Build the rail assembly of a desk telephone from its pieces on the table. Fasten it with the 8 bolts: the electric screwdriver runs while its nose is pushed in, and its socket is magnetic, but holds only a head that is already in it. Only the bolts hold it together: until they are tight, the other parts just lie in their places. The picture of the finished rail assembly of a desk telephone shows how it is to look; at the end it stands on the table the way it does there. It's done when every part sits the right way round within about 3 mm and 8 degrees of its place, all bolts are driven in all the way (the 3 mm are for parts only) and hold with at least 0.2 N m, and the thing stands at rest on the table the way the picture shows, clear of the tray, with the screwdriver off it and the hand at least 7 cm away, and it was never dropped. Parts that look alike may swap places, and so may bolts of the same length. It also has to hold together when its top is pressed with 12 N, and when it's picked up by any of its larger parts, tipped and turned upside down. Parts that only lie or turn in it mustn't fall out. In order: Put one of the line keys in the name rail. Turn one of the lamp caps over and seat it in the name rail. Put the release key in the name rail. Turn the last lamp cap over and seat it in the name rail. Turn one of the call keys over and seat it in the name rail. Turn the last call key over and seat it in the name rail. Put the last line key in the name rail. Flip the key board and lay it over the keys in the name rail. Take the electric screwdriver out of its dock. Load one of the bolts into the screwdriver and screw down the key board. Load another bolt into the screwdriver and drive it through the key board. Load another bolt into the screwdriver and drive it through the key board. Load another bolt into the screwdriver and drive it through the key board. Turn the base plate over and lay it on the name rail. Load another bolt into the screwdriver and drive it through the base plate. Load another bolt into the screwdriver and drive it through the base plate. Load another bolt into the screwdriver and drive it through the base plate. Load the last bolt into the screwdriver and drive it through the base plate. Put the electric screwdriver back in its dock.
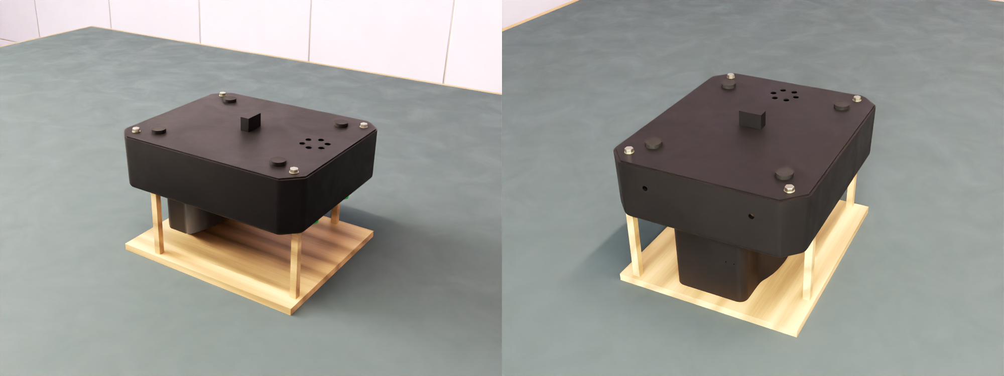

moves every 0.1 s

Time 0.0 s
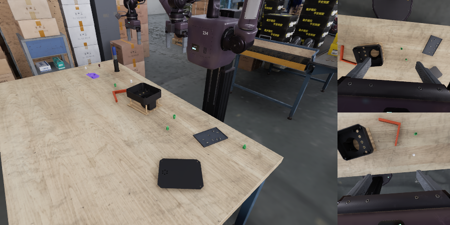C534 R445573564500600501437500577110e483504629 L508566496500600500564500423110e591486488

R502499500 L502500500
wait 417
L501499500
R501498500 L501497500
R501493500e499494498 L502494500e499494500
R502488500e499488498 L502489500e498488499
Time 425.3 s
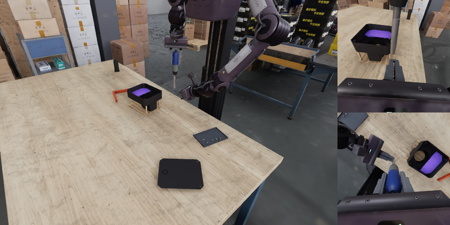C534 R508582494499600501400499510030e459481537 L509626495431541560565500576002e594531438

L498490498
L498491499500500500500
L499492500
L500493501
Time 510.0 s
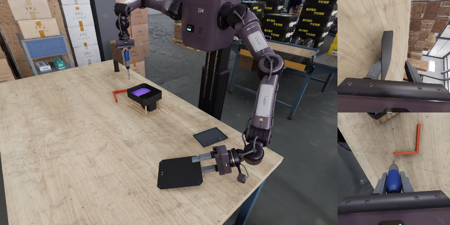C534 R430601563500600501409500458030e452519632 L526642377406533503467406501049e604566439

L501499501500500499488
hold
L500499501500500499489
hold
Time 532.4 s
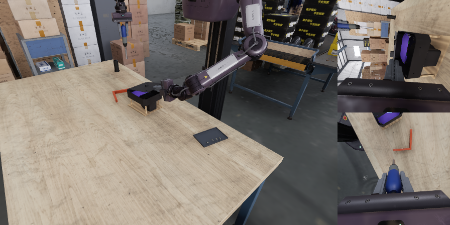C534 R430564564500600500409500458030e453481632 L481617490429521568515598486000e589552457

L502513499506500506500
L503514500506501505500
L503512499505501505500
L502510499504500504500
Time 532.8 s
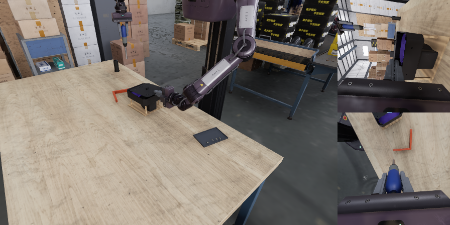C534 R430564564500600500409500458030e453481632 L481624490429509570507600494000e579554459

L501508499503500504500
L501506500503500504500
L502505500503500503500
L502505500502500502500
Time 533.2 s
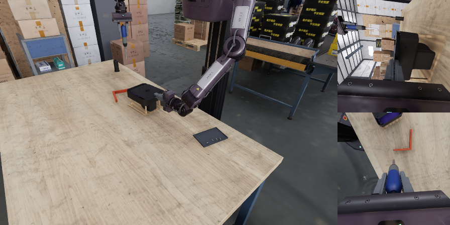C534 R430564564500600500409500458030e453481632 L481627490429502570502600498000e571555463

L502504500502500502500
L502502500502500502500
L502500500
L502500500501500501500
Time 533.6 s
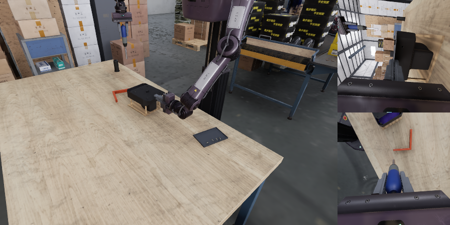C534 R430564564500600500409500458030e453481632 L481629490429499570500600500000e567555465

hold
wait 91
L502499500500500500518
hold
hold
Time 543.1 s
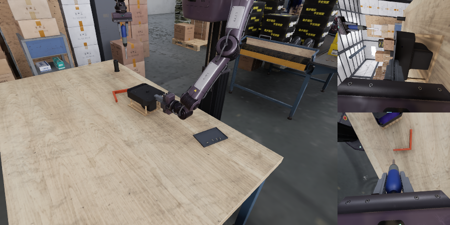C534 R430564564500600500409500458030e453481632 L481629490429499570499600501000e566555465

hold
hold
hold
hold
L503499499
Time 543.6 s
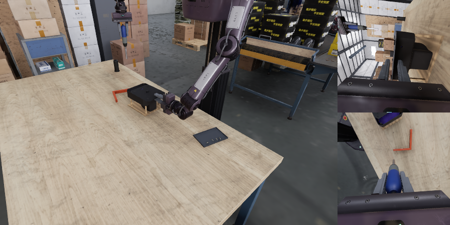C534 R430564564500600500409500458030e453481632 L481630489429499570499600501019e566555465

L505498496
L509497493
L511494491
L510489491
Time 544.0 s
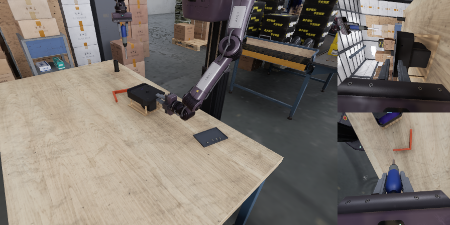C534 R430564564500600500409500458030e453481632 L484629487428499570499600501019e569555463

L508483493
L505478496500500500500
L501476500497500497500
L497478505492500492500
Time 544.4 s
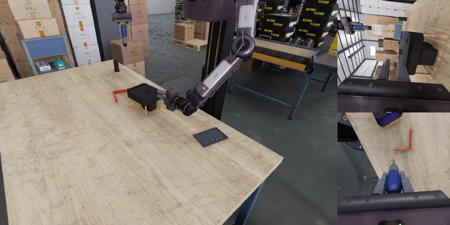C534 R430564564500600500409500458030e453481632 L485620485428502570502600499019e581553458

L494484508487500487500
L490492511483501483500
L488498513480501480500e507492490
L488501514478500477500
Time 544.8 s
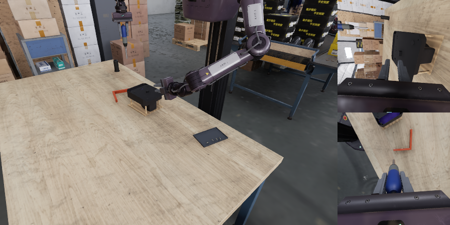C534 R430564564500600500409500458030e453481632 L481616490434537566526593474019e592550455

L488502514476499476500
L489502514475500475500
L490502512475500475500
L490501510476500476500
